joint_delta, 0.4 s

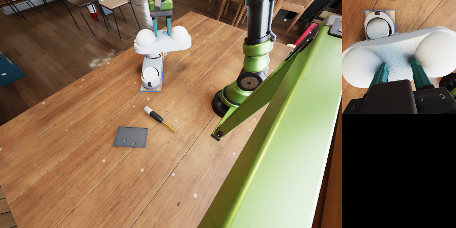R joints -8 23 -9 81 -24 91 12, 452 4 222, -1 -1 -100, -65 -76 1, 51. Camera 21 451 527, 30 -36 -88, -77 -64 0

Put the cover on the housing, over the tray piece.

R509529546456478518307511
